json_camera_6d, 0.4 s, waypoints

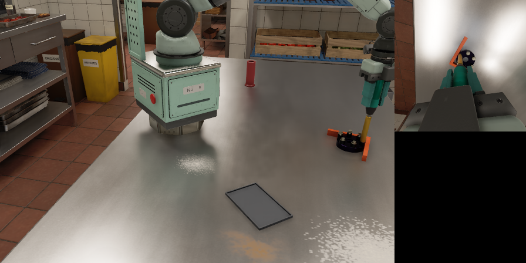R 514 -89 1028, 0 89 46, -97 11 -21, 33. Camera 1318, 0 -89 -46
{"arm": {"position": [0.514, -0.089, 1.028], "rotation": [0.234, 0.447, -0.863, -0.972, 0.108, -0.208], "gripper": 0.033}}

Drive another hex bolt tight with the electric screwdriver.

{"arm": {"position": [0.513, -0.097, 1.025], "rotation": [0.228, 0.450, -0.864, -0.974, 0.107, -0.202], "gripper": 0.023}}
